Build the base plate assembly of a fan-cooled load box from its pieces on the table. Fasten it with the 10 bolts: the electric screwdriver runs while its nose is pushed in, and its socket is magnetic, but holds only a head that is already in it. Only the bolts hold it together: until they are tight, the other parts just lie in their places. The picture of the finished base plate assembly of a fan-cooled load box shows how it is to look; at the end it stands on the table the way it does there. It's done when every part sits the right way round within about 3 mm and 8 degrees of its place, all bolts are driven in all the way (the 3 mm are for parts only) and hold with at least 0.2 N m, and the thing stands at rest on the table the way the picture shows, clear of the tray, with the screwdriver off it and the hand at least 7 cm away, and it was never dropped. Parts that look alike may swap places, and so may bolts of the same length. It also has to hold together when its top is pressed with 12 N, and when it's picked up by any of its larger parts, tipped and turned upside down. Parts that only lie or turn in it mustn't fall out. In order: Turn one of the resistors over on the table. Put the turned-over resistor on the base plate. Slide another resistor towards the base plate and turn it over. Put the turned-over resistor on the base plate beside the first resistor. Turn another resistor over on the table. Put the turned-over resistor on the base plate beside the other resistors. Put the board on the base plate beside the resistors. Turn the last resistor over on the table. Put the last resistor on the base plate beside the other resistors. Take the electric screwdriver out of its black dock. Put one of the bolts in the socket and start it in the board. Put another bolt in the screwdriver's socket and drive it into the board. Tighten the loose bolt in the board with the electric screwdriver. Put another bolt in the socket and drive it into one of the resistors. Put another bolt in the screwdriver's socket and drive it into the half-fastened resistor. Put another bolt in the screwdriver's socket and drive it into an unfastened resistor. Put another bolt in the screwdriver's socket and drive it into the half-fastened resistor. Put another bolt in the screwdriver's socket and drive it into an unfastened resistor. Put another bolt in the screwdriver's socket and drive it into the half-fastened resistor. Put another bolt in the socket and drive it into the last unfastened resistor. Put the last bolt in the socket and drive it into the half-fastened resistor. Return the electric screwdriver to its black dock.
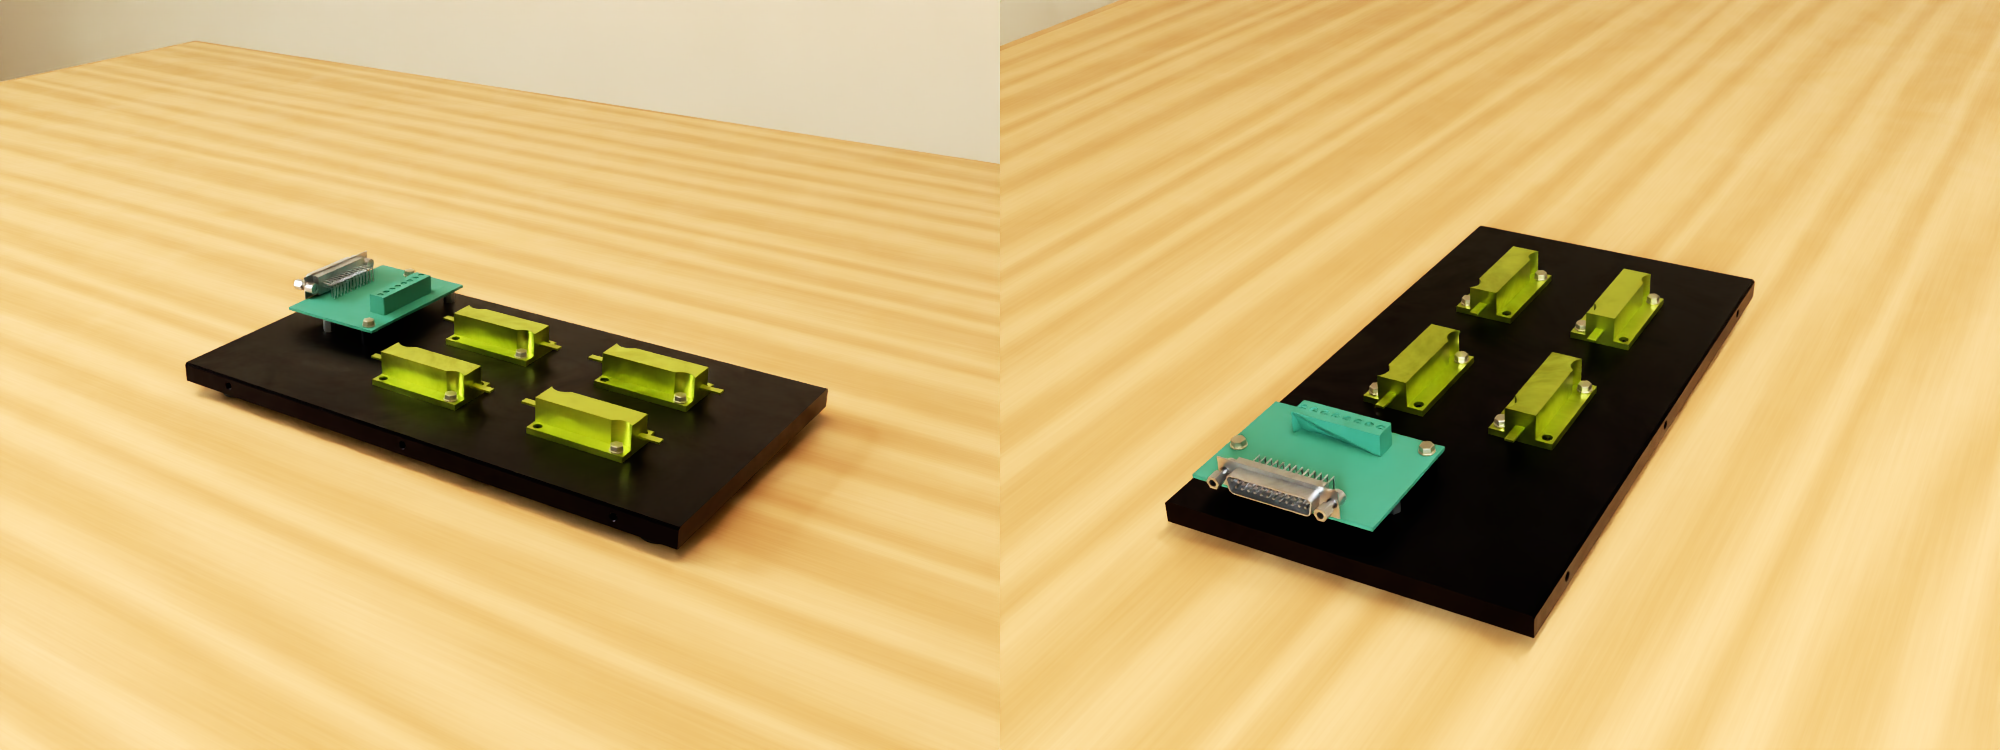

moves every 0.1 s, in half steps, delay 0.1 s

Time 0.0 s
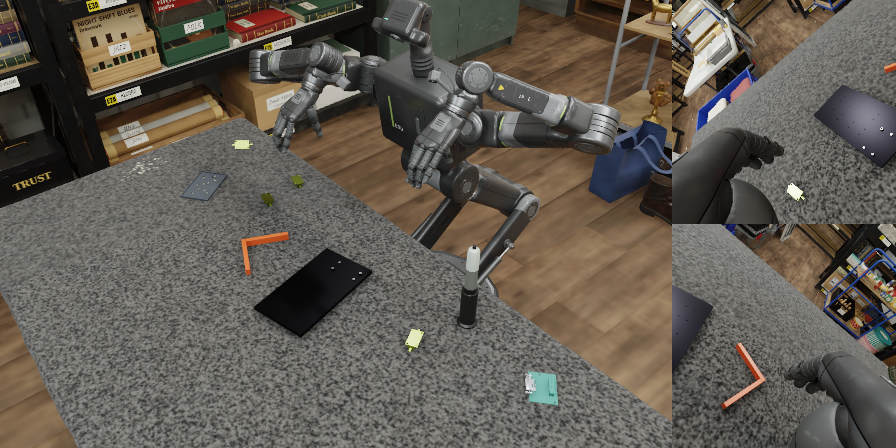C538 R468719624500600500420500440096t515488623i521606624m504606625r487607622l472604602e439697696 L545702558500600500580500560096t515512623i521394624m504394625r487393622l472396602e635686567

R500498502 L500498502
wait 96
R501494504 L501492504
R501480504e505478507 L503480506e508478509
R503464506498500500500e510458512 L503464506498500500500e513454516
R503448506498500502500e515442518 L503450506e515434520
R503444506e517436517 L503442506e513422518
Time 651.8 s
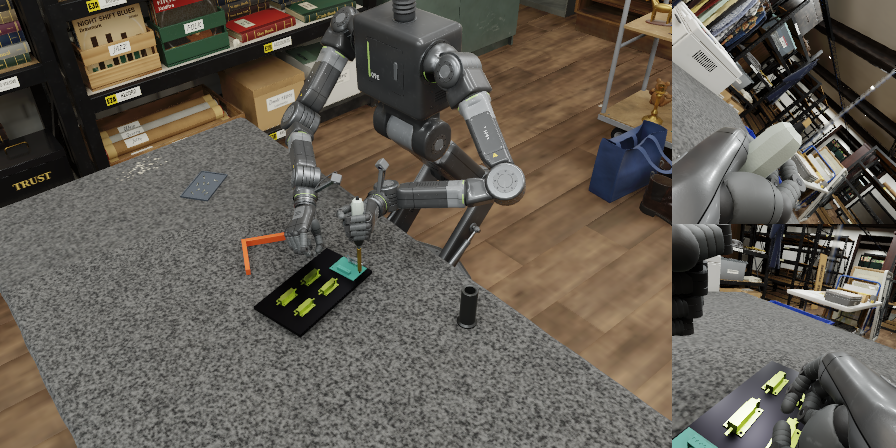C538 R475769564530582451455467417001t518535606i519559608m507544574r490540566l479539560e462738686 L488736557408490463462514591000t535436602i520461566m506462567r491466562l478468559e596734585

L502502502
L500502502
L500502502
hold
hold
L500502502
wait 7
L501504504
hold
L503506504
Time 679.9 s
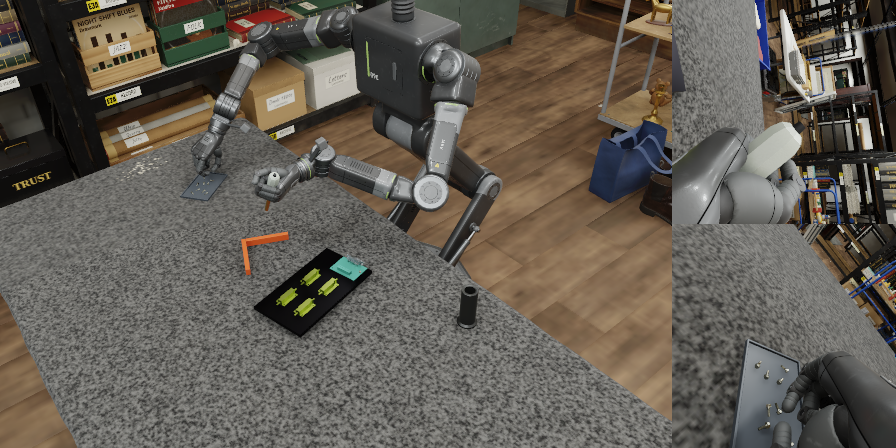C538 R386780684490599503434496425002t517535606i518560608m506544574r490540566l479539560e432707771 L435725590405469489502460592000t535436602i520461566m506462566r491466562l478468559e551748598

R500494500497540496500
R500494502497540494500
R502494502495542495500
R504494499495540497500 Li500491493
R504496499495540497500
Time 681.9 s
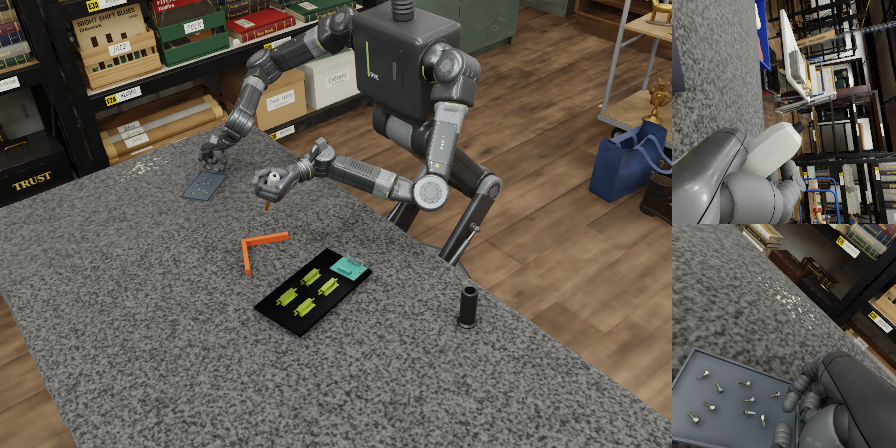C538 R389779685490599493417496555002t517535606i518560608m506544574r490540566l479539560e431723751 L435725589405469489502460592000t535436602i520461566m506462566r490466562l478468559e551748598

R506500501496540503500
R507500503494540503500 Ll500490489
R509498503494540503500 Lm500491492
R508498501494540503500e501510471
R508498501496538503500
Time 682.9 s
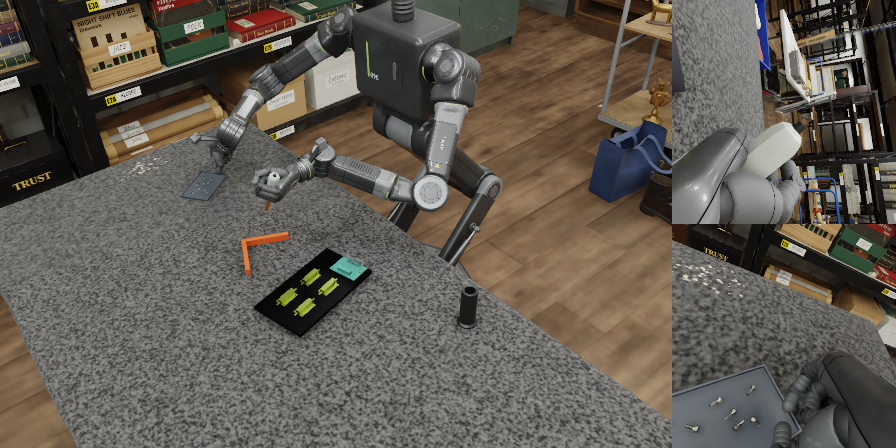C538 R391780685481598493466500594002t517535606i518560608m506544574r490540566l479539560e433730739 L435725589405469489502460592000t535436602i520461566m505462567r490466562l478468559e551748598

hold
R502498500
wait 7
Lm500491491
Ll499491488
hold
hold
hold
hold
hold
hold
Li502491493m500491492
hold
Ll500490489
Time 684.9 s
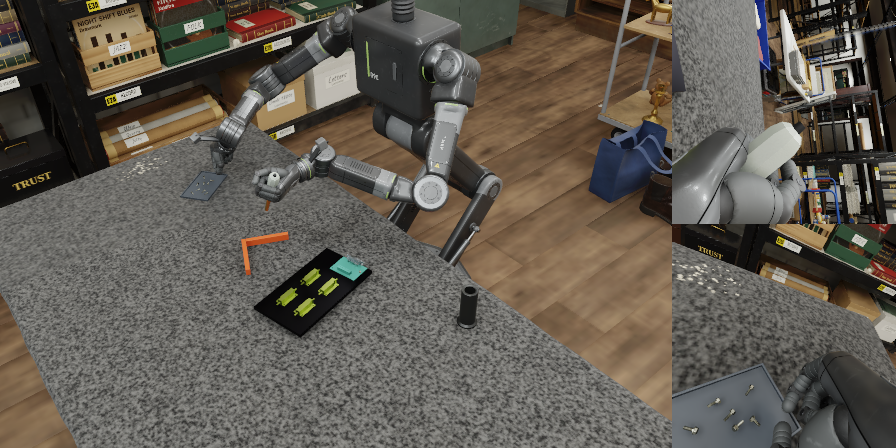C538 R391780685481598494467500595002t517535606i518560608m506544574r490540566l479539560e434730738 L435725589405469489502460592000t535436602i521461566m506462566r490466562l478468559e551748598

hold
Li501491493r500492493
hold
hold
Li500491493
hold
Lr499493492
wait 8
Li501492492
hold
Lr499493492
Lm500490493
hold
hold
hold
hold
hold
Li501491493
Lm500491492
hold
hold
Ll499491489
hold
hold
Lm499491492
hold
hold
hold
hold
hold
hold
hold
Lm500491492l500491488
R500500500500498500500
R498504498500494500500
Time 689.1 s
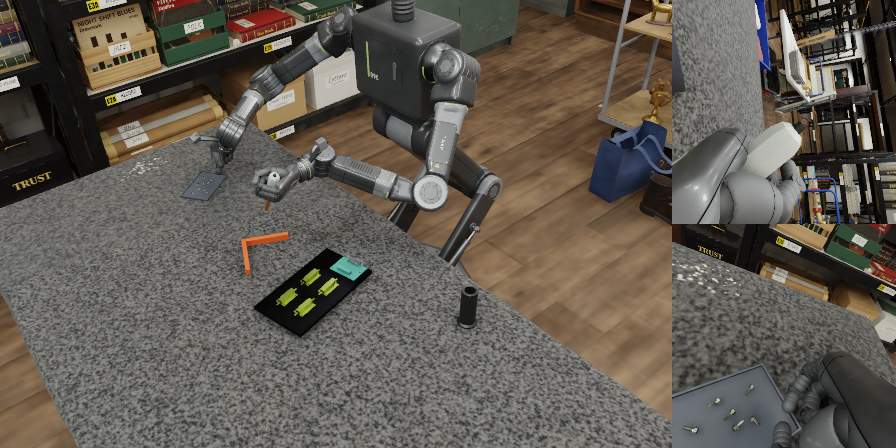C538 R391780685481598494467500595002t517535606i518560608m506544574r490540566l479539560e434730738 L435725589405469489502460592000t535436602i520461566m505462567r491466562l478468559e551748598

R491510497500484502500 Lr499492493
R485520496500474502500
R483526497500472502500
R489528498500478500500
R494522499498488500500
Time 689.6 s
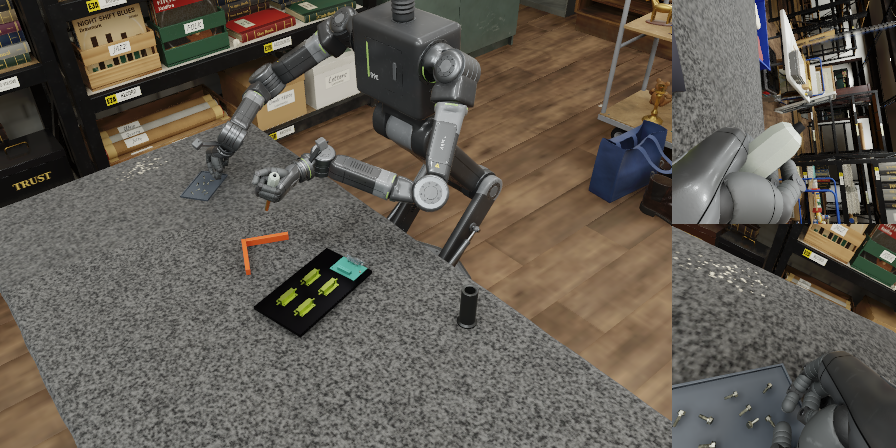C538 R388785684481598491452499588002t517535606i518560608m506544574r490540566l479539560e434730740 L435725589405469489502460592000t535436602i520461566m505462566r490466562l478468559e551748598

R498514500
R500510500
R502510500 Lm500491491r499493492
R502510500
R502508500
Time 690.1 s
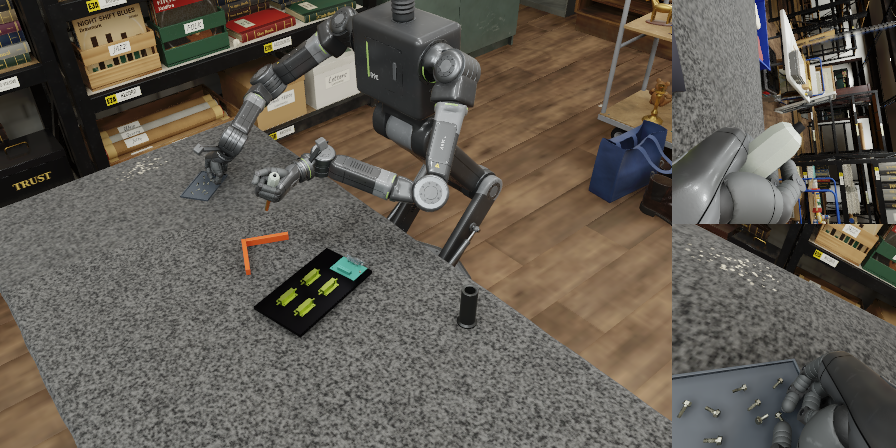C538 R387789684482598490449500586002t517535606i518560607m506544574r490540566l479539560e435731741 L435725589405469489502460592000t535436602i520461566m505462566r490466562l478468559e551748598

R504508499
Rt500502499i500497499r500500499l500500499
Rt501507497i501493497m500500497r500500497l500500498
Rt502511495i502489495l501500497 Lm500491492l500490489
Rt501512495i502490495m500500497r500500497
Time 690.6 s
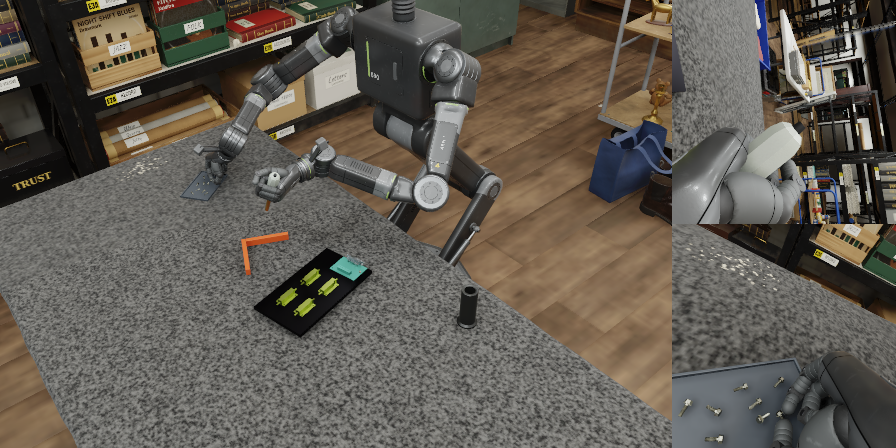C538 R387789684482598489449500586000t518538604i519555605m506544572r490540564l479539558e435731741 L435725589405469489502460592000t535436602i520461566m505462566r490466562l478468559e551748598

Ri501492497m500500497r500500497l501501497
Rt500509496m500500497
Rt501510496i502491496m500500497r500500497l500500498
R504502501t501510495m500500497r500500497l500500498
R504498499m500500497l500500498
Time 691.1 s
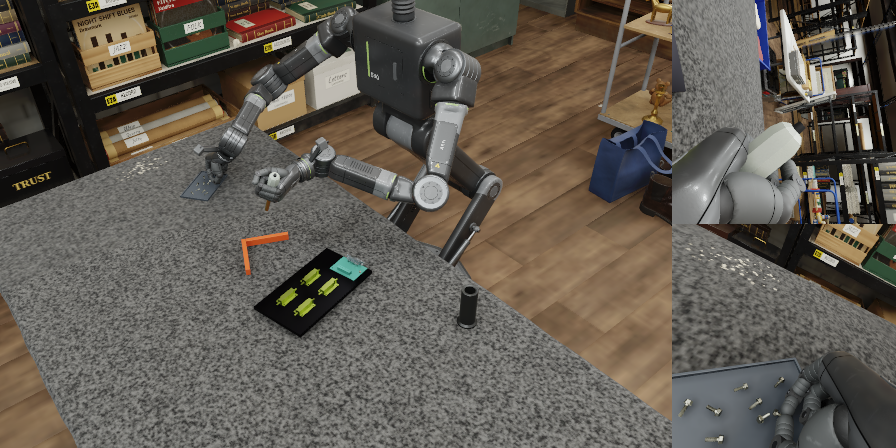C538 R387789684481598489449500586000t518541604i519554606m506544568r490540560l479539555e435731741 L435725589405469489502460592000t535436602i520461566m506462566r490466562l478468559e551748598

R502494500m500500497r500501497l500501498
R502490502m500500497l500501498e494490503
R502482502i502491494m500501498
R502478502m500501498r500501499l500501499
R502476500
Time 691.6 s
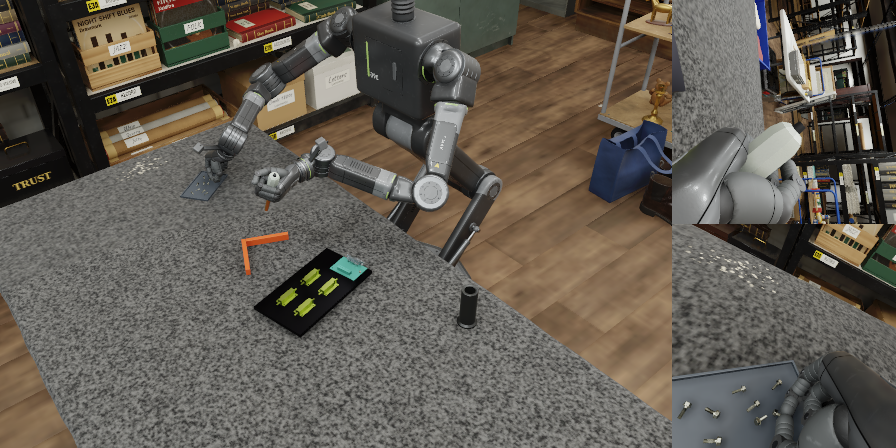C538 R387787684482598489449500586000t518541604i519554606m506544563r490541557l479540552e434730741 L435724589405469489502460592000t535436602i520461566m506462566r490466562l478468559e551748598

R502474502r500502499l500501499
R502470502 Lm500490493
R504470501 Lr500492493
R504476499
hold
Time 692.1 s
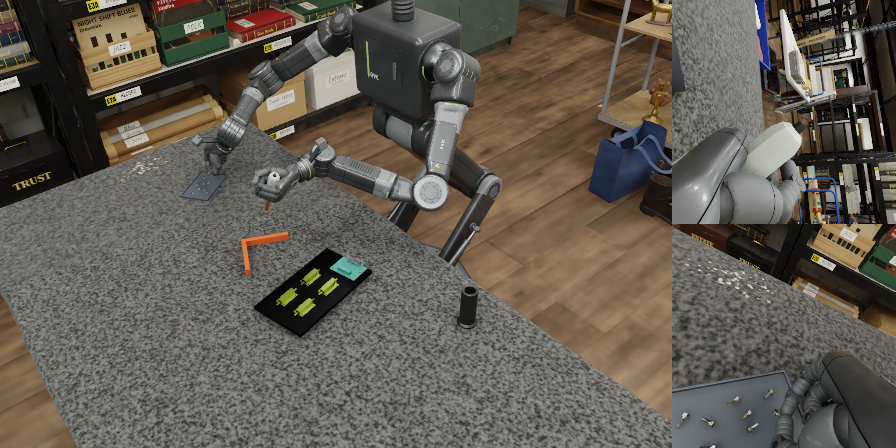C538 R387781684482598489449500586000t518541604i519554606m506545563r490543556l478542551e433728742 L435725589405469489502460592000t535436602i520461566m506462567r491466562l478468559e551748598

Lm500491492
hold
Li501492492r499493492
hold
Ll499491489
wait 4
R502486500500498500500
R504476499498496500500 Li500491492
R505474493494488501500 Lr499493492
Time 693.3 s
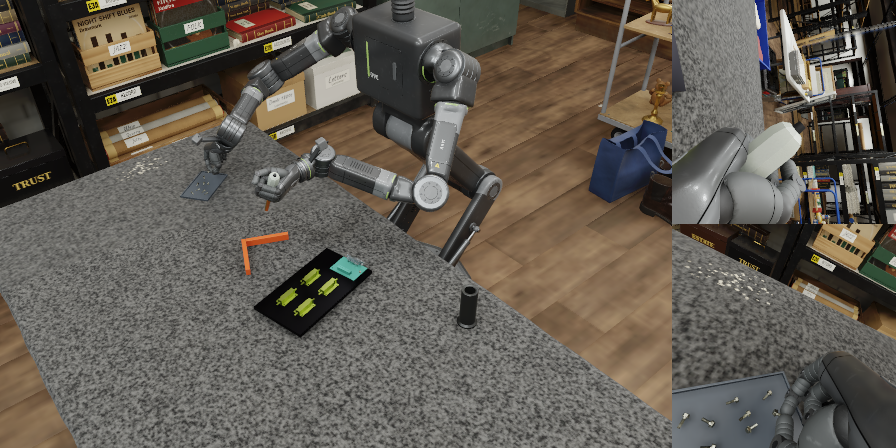C538 R387780684482598490449500586000t518541604i519554606m506545563r490543556l478542551e433728742 L435725589405469489502460592000t535436602i520461566m506462567r491466562l478468559e551748598

R510482486488480500500
R513490480484472501500
R515494479480468501500
R514498477480466501500 Lm499491491
R514498477480466501500e503486542
